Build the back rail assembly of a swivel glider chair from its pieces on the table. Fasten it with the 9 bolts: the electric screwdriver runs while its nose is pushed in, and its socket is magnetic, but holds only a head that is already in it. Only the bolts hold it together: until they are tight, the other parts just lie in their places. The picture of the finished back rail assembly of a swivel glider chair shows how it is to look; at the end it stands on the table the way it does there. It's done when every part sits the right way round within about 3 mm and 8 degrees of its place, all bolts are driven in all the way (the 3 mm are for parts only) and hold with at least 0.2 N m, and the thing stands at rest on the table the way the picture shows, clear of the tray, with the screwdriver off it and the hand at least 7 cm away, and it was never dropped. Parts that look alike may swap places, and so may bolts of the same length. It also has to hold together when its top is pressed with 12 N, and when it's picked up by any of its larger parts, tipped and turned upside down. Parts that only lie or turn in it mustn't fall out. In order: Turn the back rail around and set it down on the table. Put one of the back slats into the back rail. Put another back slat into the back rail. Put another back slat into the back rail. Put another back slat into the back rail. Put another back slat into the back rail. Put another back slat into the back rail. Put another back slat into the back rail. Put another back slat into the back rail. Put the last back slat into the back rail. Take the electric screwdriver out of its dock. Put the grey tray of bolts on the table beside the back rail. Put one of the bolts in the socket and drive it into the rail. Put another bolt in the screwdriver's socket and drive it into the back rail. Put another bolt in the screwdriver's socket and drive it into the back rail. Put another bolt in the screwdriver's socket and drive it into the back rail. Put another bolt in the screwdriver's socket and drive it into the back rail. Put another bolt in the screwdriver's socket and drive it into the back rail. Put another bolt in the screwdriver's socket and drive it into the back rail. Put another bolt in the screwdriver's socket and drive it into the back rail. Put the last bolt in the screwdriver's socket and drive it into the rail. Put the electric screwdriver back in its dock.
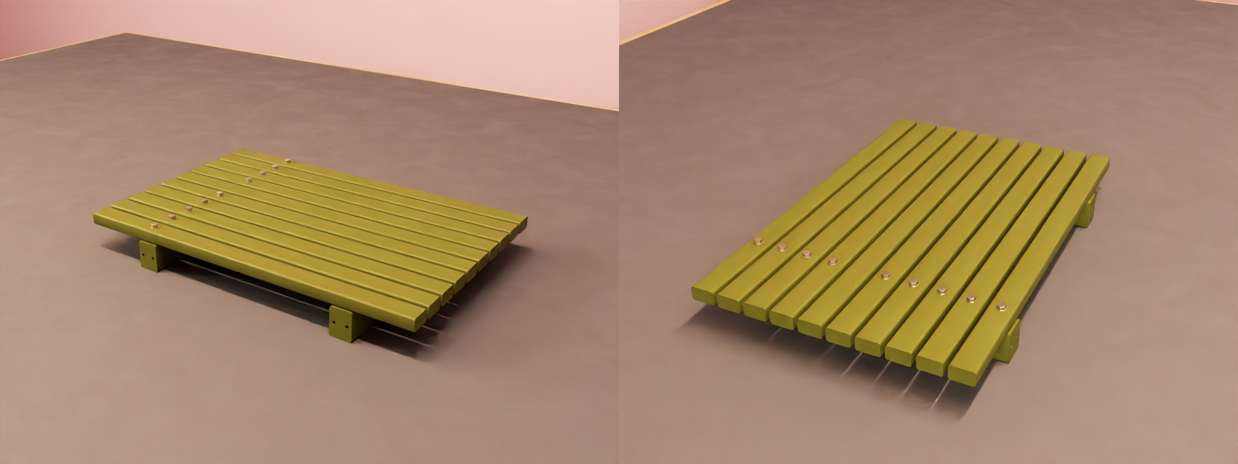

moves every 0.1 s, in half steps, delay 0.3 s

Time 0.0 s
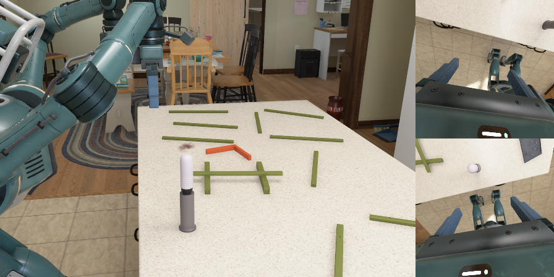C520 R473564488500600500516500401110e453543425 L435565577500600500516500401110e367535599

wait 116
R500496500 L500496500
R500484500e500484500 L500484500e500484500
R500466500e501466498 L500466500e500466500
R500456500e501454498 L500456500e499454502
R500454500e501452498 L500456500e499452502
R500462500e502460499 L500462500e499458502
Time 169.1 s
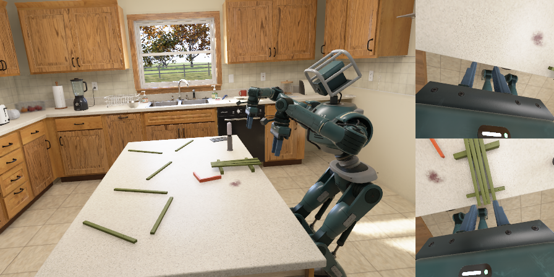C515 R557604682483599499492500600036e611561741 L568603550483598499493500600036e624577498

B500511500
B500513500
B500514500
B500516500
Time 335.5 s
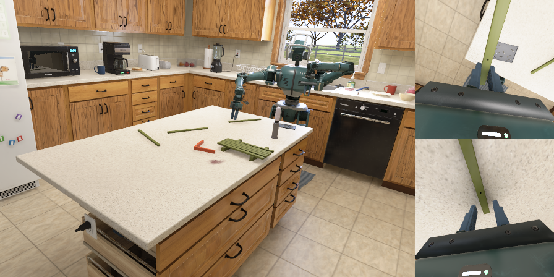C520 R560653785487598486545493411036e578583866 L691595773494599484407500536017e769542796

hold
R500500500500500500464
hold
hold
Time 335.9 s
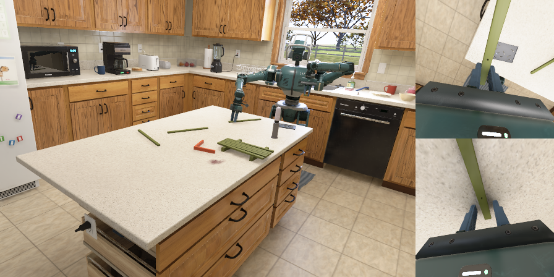C520 R560657785486598486545493411036e579584866 L691595773494599484407500536017e769542796

hold
hold
hold
R502498499
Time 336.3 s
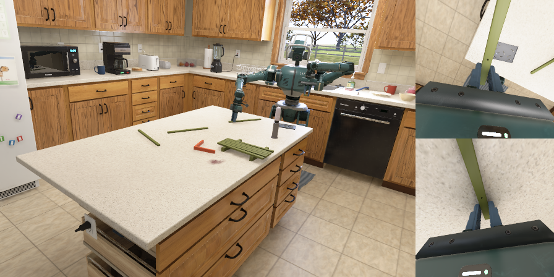C520 R560657785486598486545493411018e579584866 L691595773494599484407500536017e769542796

R502486499
R502470499
R500450500
R499438503e494466506
R499446503
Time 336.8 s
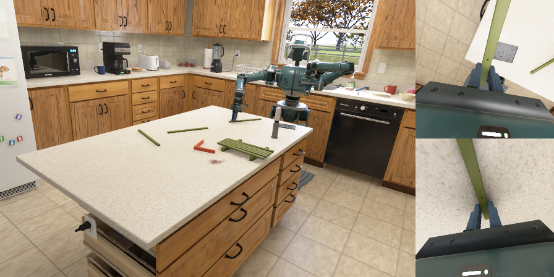C520 R561656785486598486545493411017e579584866 L691595773494599485407500536017e769542796

R500460500
R500482500
hold
hold
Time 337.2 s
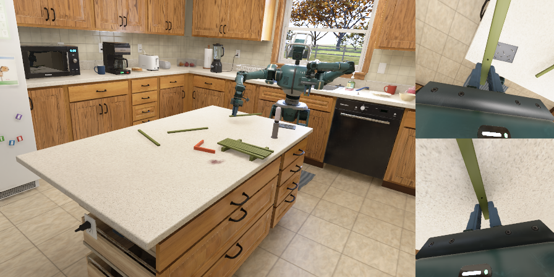C520 R560644785486598485545493411017e577578867 L691595773494599484407500537017e769540795

hold
hold
hold
hold
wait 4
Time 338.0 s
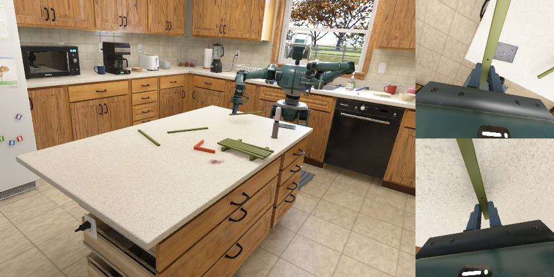C520 R560642785486598486545493411017e577577868 L691595773494599484407500536017e769540795

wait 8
R503498501502496499500
R507494503503488501500
R515488502504476502500
R525480503505460504500
R534474505506448506500
R537472508507440508500
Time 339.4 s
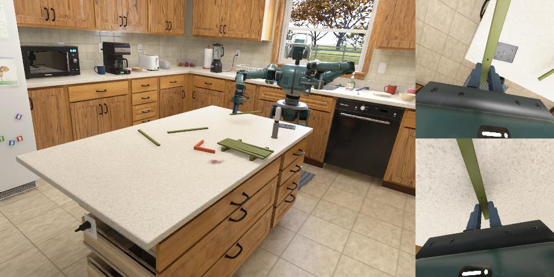C520 R562641786487598486551495414017e577577868 L691595773494599485407500536017e769540795

R539472507510436508500
R539470507510438508500
R539470507507438508500
R541470506507436508500
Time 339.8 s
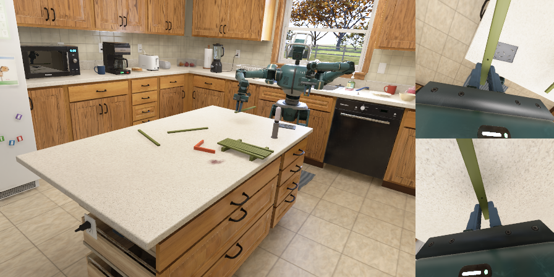C520 R569635787487598485582502442017e576574870 L691595773494599485407500536017e769540795

R543470505509436507500
R541472506509436507500
R541472506507436508500
R540472509508438509500e500480500
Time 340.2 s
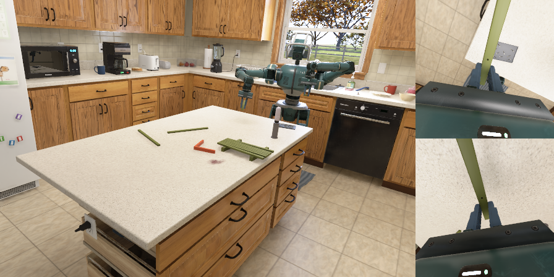C520 R578629789488598485599510488017e575571872 L691595773494599484407500536017e769540795

R539472507508438509500 Le500500500
R539474507507438508500e503484498
R539474507507436508500
R539466507507436508500
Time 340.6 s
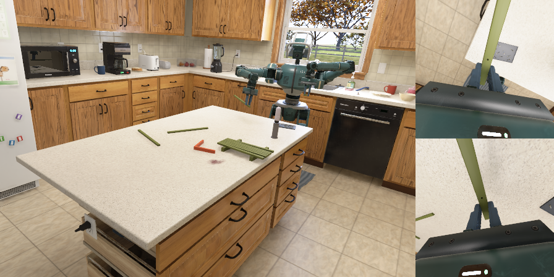C520 R587622790489598485592516537017e575568872 L691595773494599484407500536017e769539795

R540470509508436509500
R539472507506436510500
R539472507505436509500
R539470507507436508500
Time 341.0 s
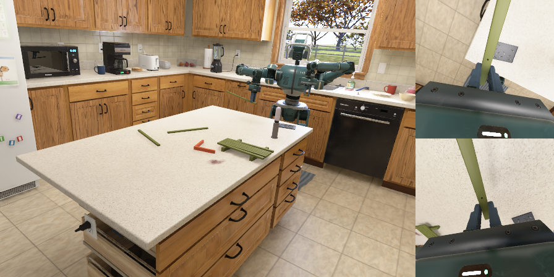C520 R596616792490598485562518576017e576565871 L691595773494599484407500536017e769541795

R539470507505436509500
R541472506505436509500
R542470508506436510500e510478489
R540470509506438510500
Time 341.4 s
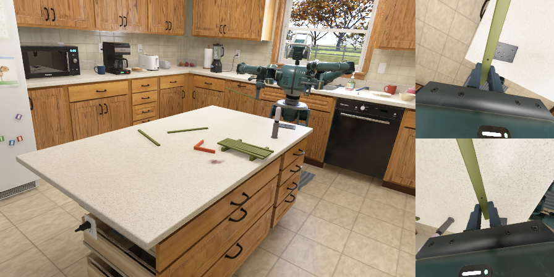C520 R604610794491598484517517597017e577562870 L691595773494599484407500536017e769541795

R539470507505438509500
R539470507505436509500
R539472507505436509500
R539470507503436510500
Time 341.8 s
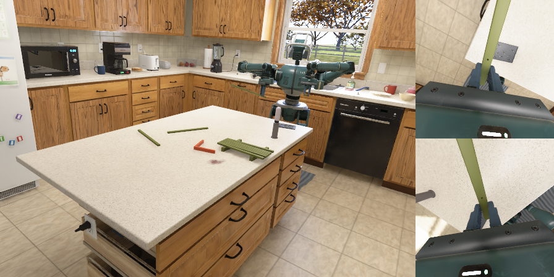C520 R613603795492598484468513594017e579558868 L691595773494599484407500536017e769541795

R536470506503438510500
R536474506503442510500
R533478504502448508500
R523484503503464505500
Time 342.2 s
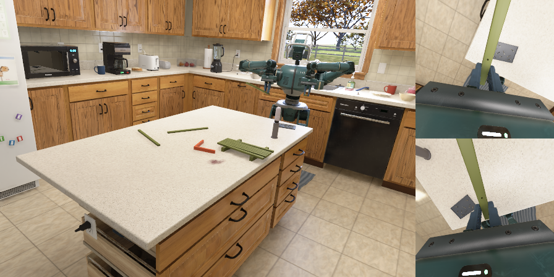C520 R622597797493598484426506567017e581556865 L691595773494599484407500536017e769541795

R514490501502478503500e507488496
hold
hold
R500500500
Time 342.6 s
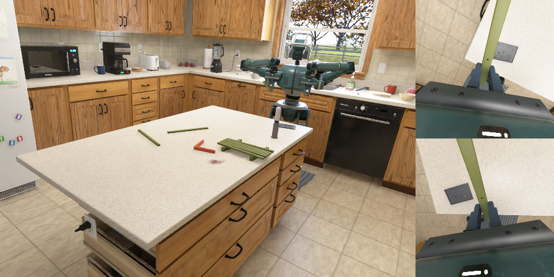C520 R628592798494599484408500538017e584554862 L691595773494599484407500536017e769541795

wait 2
R500500500498498501500
hold
B500503499
B501507497
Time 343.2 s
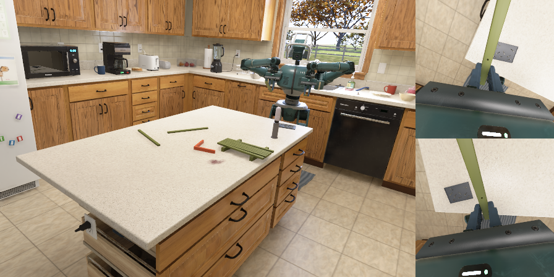C520 R628592798494599484407500537017e584552862 L691595773494599484407500536017e769541795

B502510495
B502513494
B502517493
B503520492
